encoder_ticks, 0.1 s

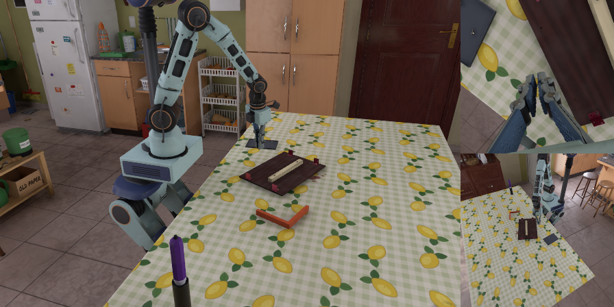R joints -17 16 22 129 4 30 -19, 319 270 96, 0 18 -98, 80 -59 -11, 5. Torso joints 279. Base. Camera 677 -1083 726, -31 85 -43, 94 33 -3
1850,2230,2297,3511,2098,2387,1832,5,279,0,0,2048

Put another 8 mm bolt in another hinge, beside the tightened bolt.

1848,2250,2264,3479,2013,2495,1809,0,279,0,0,2048
